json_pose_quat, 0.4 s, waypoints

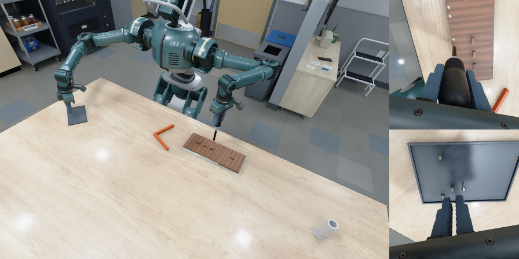R 547 -357 797, 16 -7 -98, 39 92 0, 7. L 287 430 940, 0 0 -100, 94 -33 0, 33. Base. Camera 1007 639 1612, -64 -29 -71, -49 87 9
{"right": {"position": [0.547, -0.357, 0.797], "rotation": [0.087, 0.197, 0.976, -0.017], "gripper": 0.007}, "left": {"position": [0.287, 0.430, 0.940], "rotation": [0.001, 0.815, 0.579, 0.001], "gripper": 0.033}, "base": [0.000, 0.000, 0.000]}

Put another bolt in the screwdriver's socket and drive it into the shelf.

{"right": {"position": [0.546, -0.357, 0.794], "gripper": 0.009}, "left": {"position": [0.287, 0.430, 0.941], "gripper": 0.000}, "base": [0.001, 0.001, 0.000]}
